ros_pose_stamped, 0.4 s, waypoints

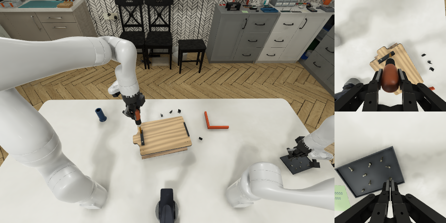R 237 -670 806, 0 0 -100, 8 100 0, 2. L 363 143 1027, 0 0 -100, 93 -37 0, 34. Camera -84 -1 1581, 63 -1 -77, -1 -100 0
right_pose: {position: {x: 0.2369, y: -0.6700, z: 0.8056}, orientation: {x: -0.039, y: -0.999, z: 0.000, w: 0.000}}
right_gripper: {position: 0.0016}
left_pose: {position: {x: 0.3635, y: 0.1434, z: 1.0267}, orientation: {x: -0.828, y: -0.561, z: 0.002, w: 0.001}}
left_gripper: {position: 0.0341}

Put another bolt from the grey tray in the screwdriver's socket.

right_pose: {position: {x: 0.2369, y: -0.6700, z: 0.8056}, orientation: {x: -0.039, y: -0.999, z: 0.000, w: 0.001}}
right_gripper: {position: 0.0000}
left_pose: {position: {x: 0.3636, y: 0.1434, z: 1.0277}, orientation: {x: -0.828, y: -0.561, z: 0.001, w: 0.000}}
left_gripper: {position: 0.0003}
